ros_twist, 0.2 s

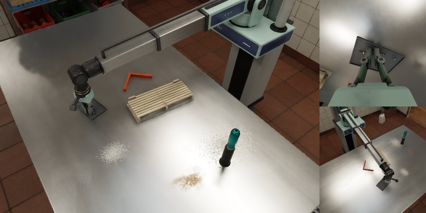R 1005 -57 18, 0 -1 -100, 64 -77 1, 6. Base. Camera 1202 821 987, -38 -54 -75, -82 58 0

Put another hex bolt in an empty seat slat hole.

twist: {linear: {x: -0.009, y: -0.013, z: 0.031}, angular: {x: 0.00, y: 0.00, z: 0.00}}
gripper: {position: 0.004}
cmd_vel: {linear: {x: 0.000, y: 0.000}, angular: {z: 0.00}}
